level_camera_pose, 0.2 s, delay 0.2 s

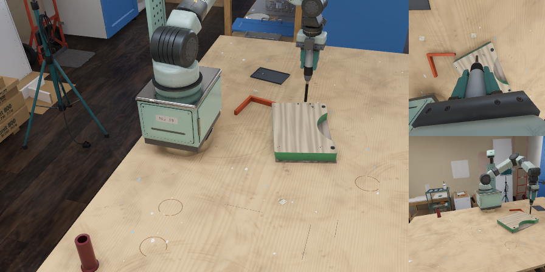R 338 778 1491, 0 100 0, 93 0 -38, 32. Camera 1749, -3 58 81, 100 5 0
R585694623500600500593500462032

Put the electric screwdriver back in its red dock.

R588694621500600500586500450000
